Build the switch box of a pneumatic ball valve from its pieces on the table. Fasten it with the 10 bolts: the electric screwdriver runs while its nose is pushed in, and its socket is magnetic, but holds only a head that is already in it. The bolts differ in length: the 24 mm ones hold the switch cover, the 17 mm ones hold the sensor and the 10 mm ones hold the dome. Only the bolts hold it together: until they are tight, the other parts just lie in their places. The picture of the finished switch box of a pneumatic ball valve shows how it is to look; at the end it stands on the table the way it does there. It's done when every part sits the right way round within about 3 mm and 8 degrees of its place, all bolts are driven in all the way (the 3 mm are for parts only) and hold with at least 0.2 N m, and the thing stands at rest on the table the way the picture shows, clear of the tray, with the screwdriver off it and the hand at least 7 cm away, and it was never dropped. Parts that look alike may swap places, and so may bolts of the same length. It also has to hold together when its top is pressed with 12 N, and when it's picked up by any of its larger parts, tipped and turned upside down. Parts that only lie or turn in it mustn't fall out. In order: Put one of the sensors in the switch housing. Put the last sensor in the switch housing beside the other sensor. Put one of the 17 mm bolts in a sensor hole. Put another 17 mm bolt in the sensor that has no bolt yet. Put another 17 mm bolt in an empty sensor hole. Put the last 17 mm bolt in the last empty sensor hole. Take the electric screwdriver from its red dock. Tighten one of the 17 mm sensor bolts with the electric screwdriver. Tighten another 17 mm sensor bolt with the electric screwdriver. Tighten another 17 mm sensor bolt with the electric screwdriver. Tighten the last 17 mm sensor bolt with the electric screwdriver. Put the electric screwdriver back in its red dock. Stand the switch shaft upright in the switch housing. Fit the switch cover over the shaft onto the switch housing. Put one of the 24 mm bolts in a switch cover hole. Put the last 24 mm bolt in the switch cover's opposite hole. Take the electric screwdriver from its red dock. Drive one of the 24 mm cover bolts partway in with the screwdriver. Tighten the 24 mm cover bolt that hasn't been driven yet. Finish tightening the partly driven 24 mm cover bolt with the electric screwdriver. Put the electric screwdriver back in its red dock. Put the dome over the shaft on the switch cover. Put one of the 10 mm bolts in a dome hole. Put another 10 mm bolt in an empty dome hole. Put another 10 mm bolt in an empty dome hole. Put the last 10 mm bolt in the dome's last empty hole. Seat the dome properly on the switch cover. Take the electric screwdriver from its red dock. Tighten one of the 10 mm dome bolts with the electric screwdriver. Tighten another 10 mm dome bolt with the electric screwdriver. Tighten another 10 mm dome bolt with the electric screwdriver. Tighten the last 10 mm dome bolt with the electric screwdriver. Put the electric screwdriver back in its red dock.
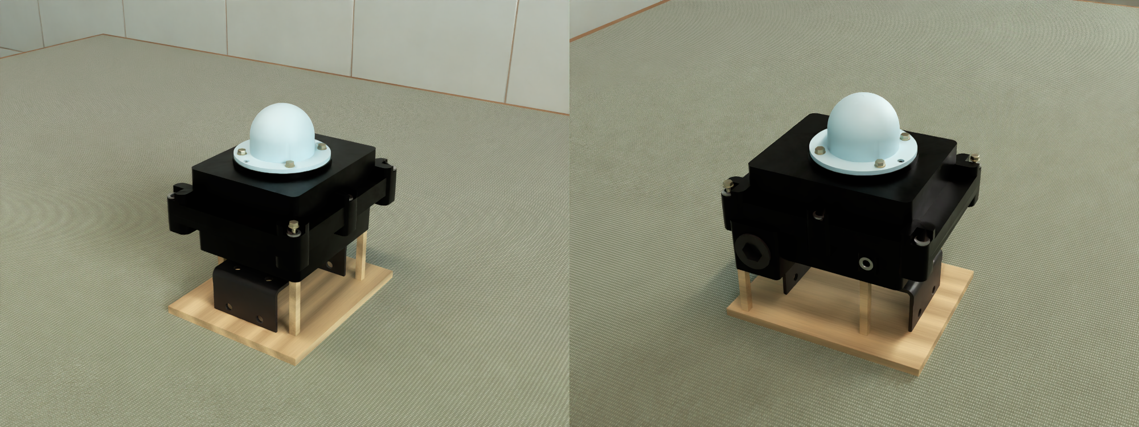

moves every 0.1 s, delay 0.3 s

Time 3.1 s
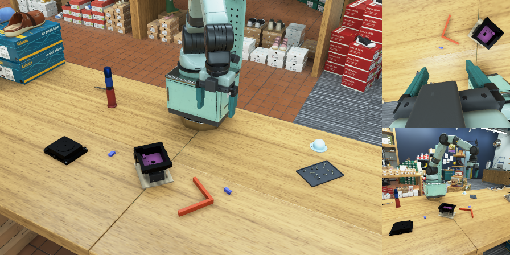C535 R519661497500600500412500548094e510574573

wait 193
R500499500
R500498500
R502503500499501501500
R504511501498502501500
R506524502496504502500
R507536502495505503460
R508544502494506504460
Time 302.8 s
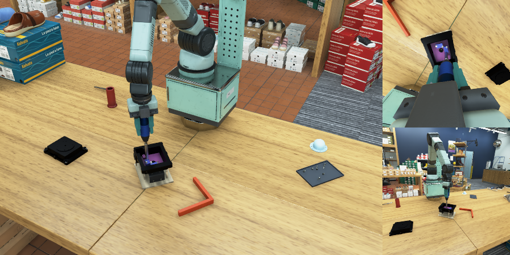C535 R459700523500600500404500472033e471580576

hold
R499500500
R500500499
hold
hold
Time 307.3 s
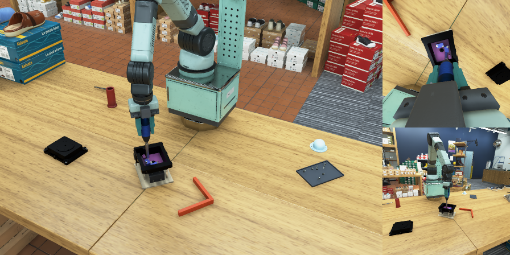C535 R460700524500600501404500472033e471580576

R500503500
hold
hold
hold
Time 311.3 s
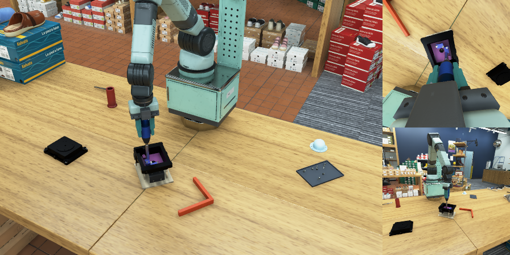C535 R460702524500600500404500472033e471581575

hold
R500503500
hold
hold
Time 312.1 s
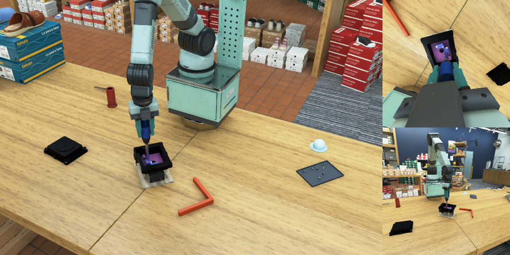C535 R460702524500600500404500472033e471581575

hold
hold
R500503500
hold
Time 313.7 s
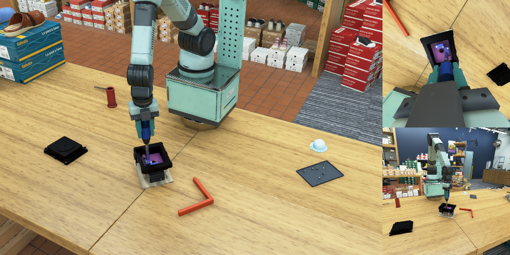C535 R460703524500600501404500472033e470581574

hold
R500503500
hold
hold
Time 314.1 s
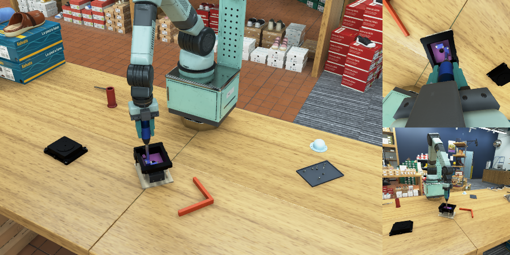C535 R460703524500600501404500472033e470581574

hold
hold
Re510499494
hold
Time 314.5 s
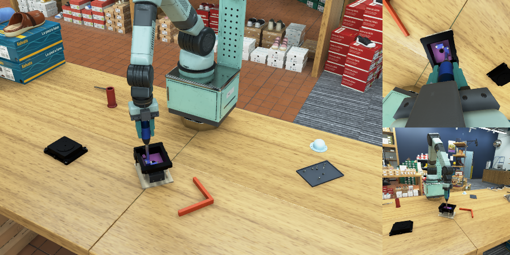C535 R460703524500600501404500472033e470581574

hold
hold
hold
hold
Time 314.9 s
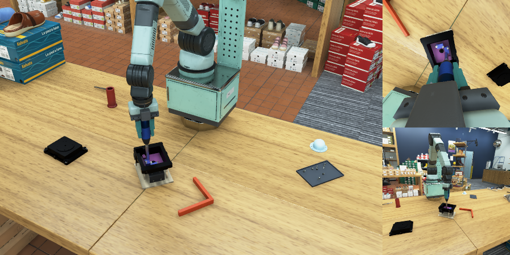C535 R460703524500600501404500472033e473581573

hold
hold
hold
hold
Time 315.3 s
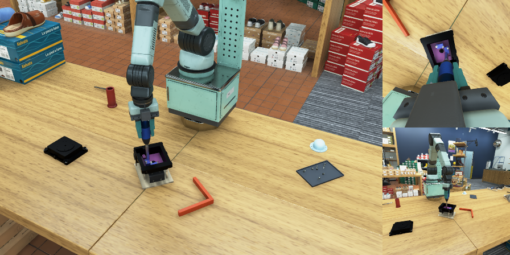C535 R460703524500600501404500472033e473581573

hold
hold
hold
hold
hold
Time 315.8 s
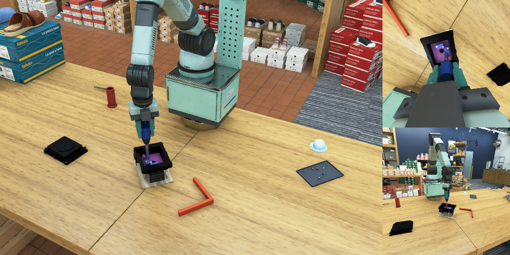C535 R460703524500600501404500472033e473581573

hold
hold
hold
hold
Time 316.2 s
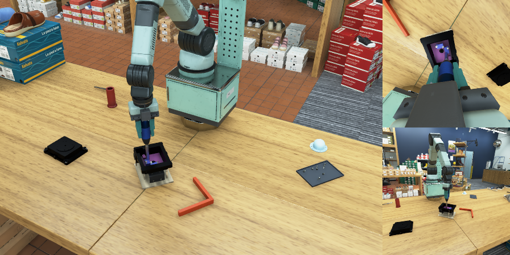C535 R460703524500600501404500472033e473581573

hold
hold
hold
hold
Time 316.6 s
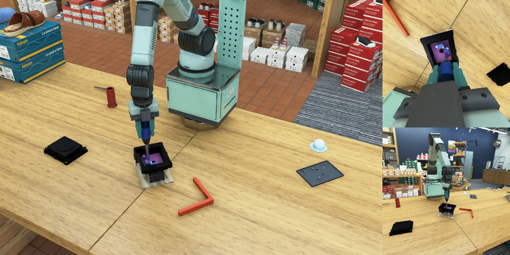C535 R460703524500600501404500472033e473581573

hold
hold
R500502500
R501500500
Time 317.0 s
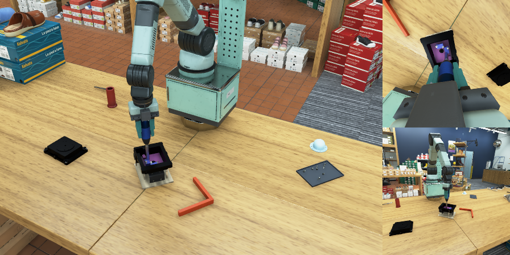C535 R460703524500600501404500472033e473581573

R501497500
R501493499
R500487498
R500479495
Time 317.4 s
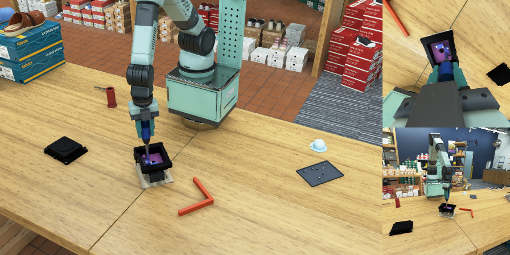C535 R460703524500600500404500472033e473581573

R499476492
R499476489
R499479489
R499484491
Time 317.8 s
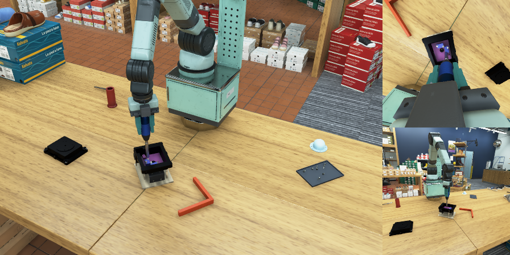C535 R460696522500600500404500472033e475578577

R500490495
hold
hold
hold
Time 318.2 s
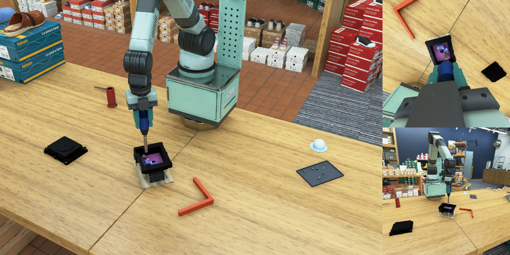C535 R459688518500600500404500472033e476577578

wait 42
R499504500
R498511500
R498519500
R498524500
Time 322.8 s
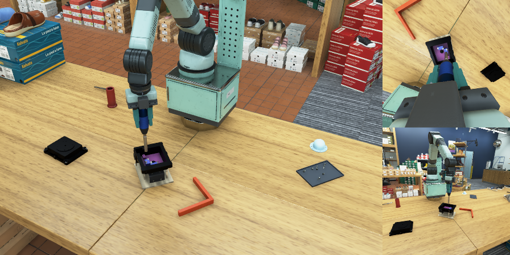C535 R460688518500600500404500472033e476577578

R498522500
R499515500
R500507500
R500504500
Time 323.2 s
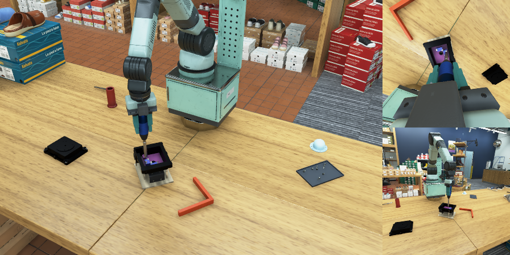C535 R459696518500600500404500472033e474580574

hold
R499500500
hold
hold
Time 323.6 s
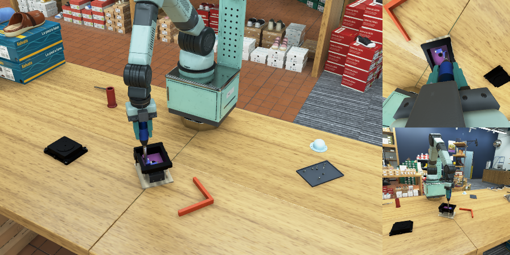C535 R459701518501600500404501472033e472582572

hold
hold
hold
hold
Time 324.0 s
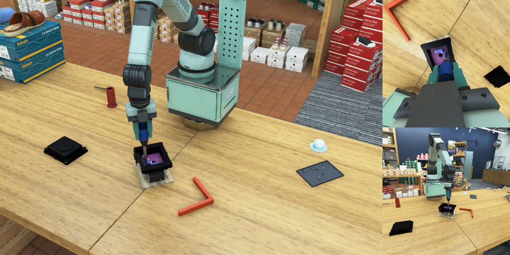C535 R459701518501600500404501472033e472582572

hold
hold
hold
hold
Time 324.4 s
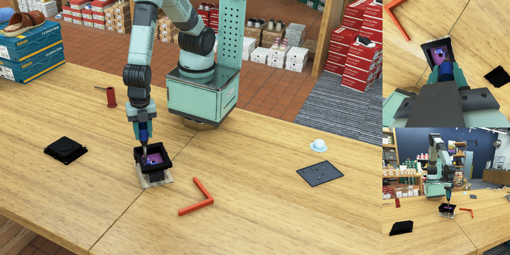C535 R459701518501600500404501472033e472582572

hold
hold
R500500500
R501500500
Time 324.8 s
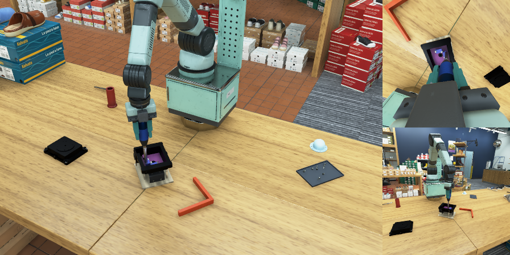C535 R459701518501600500404501472033e472582572

R502499500
R502500500
hold
R500500499
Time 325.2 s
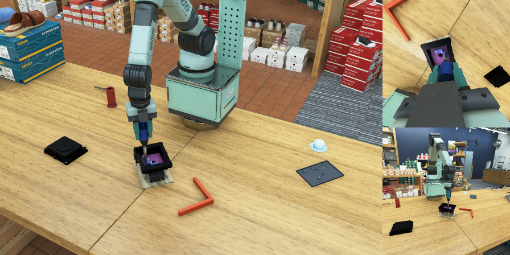C535 R459701518500600500404500472033e473582572

R499501499
hold
hold
hold
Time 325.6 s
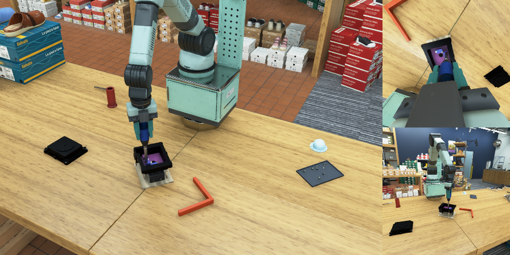C535 R459701518500600501404501472033e473582571

hold
hold
hold
hold
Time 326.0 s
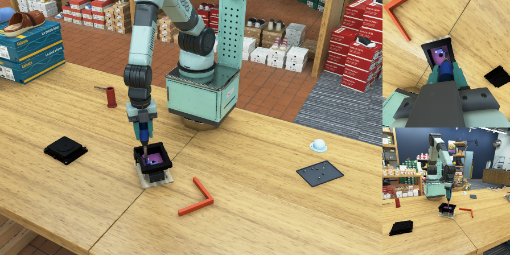C535 R459701518501600501404501472033e473582571

hold
hold
R500502500
hold
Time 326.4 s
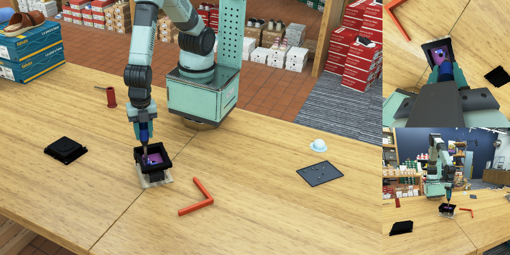C535 R459701518501600501404501472033e473582571

R500502500
R500503500
hold
hold
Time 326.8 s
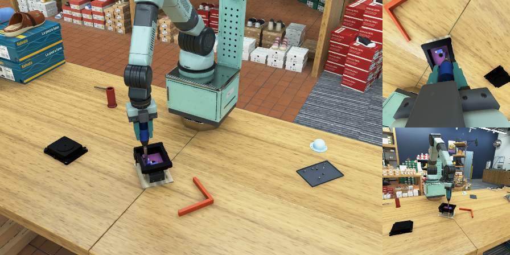C535 R459701518501600501404501472033e473582571

hold
R500503500
hold
hold
